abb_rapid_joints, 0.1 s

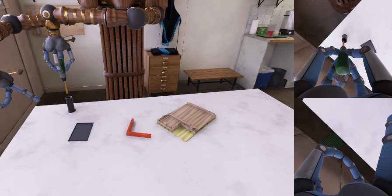R joints 82 85 -96 93 84 -84 12, 595 -642 167, 0 0 -100, 100 -1 0, 5, tips 0 -13 163, 146 0 157, 0 12 163, -146 0 158. L joints -23 91 -87 79 91 -91 13, 431 -395 288, -3 -3 -100, -3 100 -3, 30, tips 0 25 178, 25 0 178, 0 -24 178, -23 0 178. Torso joints 329. Base. Camera 1467 -108 629, -86 18 -48, 19 98 1
T_ROB_R: MoveAbsJ [82.3,84.8,-96.3,92.9,84.2,-84.0,11.6], vmax, fine, tool0;
T_ROB_R: g_MoveTo 5.4;
T_ROB_R: Set_thumb [0.0,-12.5,162.8];
T_ROB_R: Set_index [146.3,0.0,157.1];
T_ROB_R: Set_middle [0.4,12.4,162.8];
T_ROB_R: Set_ring [-146.1,0.0,157.6];
T_ROB_L: MoveAbsJ [-22.5,90.6,-87.1,79.1,91.3,-90.7,13.3], vmax, fine, tool0;
T_ROB_L: g_MoveTo 29.7;
T_ROB_L: Set_thumb [0.0,25.2,177.8];
T_ROB_L: Set_index [25.0,-0.2,177.8];
T_ROB_L: Set_middle [-0.2,-24.1,177.8];
T_ROB_L: Set_ring [-23.1,0.4,178.0];
Set_torso [328.9];
Set_base [0.0,0.0,0.0];

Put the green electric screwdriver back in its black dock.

T_ROB_R: MoveAbsJ [82.2,84.9,-96.3,92.9,84.2,-84.1,11.6], vmax, fine, tool0;
T_ROB_R: g_MoveTo 5.2;
T_ROB_R: Set_index [146.7,0.0,156.5];
T_ROB_R: Set_middle [0.4,12.6,162.8];
T_ROB_L: MoveAbsJ [-22.1,90.1,-87.5,79.9,90.5,-90.3,13.7], vmax, fine, tool0;
T_ROB_L: g_MoveTo 14.4;
T_ROB_L: Set_thumb [4.0,-2.9,159.9];
T_ROB_L: Set_index [-18.0,2.9,146.7];
T_ROB_L: Set_middle [0.8,14.9,150.7];
T_ROB_L: Set_ring [3.9,-1.7,161.0];
Set_base [0.0,0.1,0.0];
